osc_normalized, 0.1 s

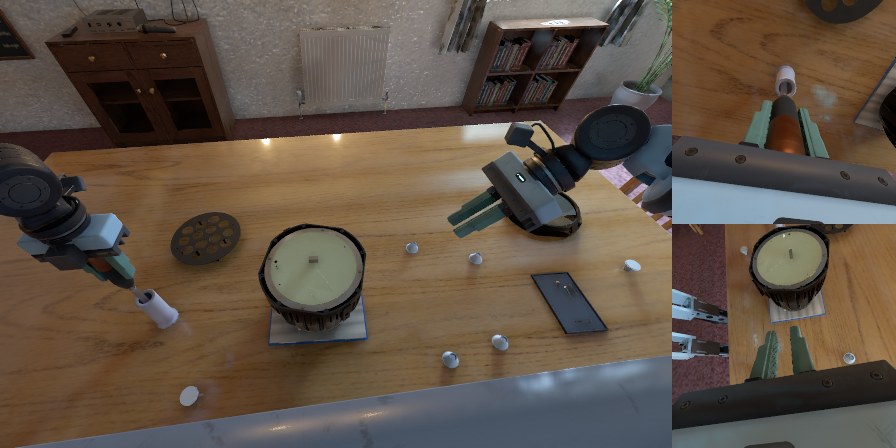R 427 -248 275, -1 71 -70, 100 0 -1, 16. L 456 340 199, 1 1 -100, 0 -100 -1, 31. Base. Camera 147 -9 629, 65 -8 -75, -12 -99 0

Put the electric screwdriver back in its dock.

[0.000, 0.000, 0.000, 0.000, 0.000, 0.000, 0.70, -0.002, 0.002, -0.075, 0.000, 0.000, 0.000, 1.00, 0.000, 0.000, 0.000]
